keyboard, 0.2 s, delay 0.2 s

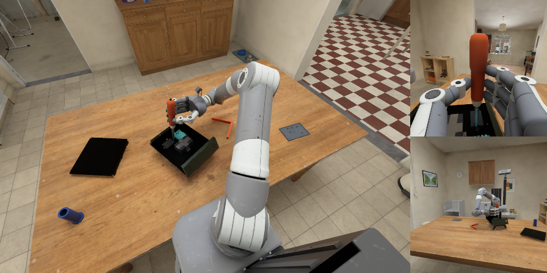R -141 544 538, -75 -9 -65, -66 2 75, 23, tips 0 -26 175, 30 21 177, 0 20 177, -30 21 178. Base. Camera 775, 0 79 62, 100 0 0

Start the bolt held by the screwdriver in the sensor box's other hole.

> x15
